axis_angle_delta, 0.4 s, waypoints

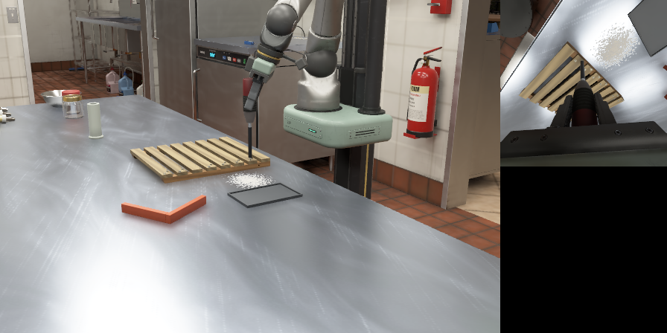R 458 284 179, 28 -21 -94, 62 78 1, 35. Base. Camera 1147 1540 455, -46 -84 -30, -88 48 0

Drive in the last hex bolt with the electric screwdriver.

position: 0.0 0.0 -0.5; rotation: -0.63 0.76 -0.18 0.3; gripper: 2.6
base: 0.0 0.1 0.0
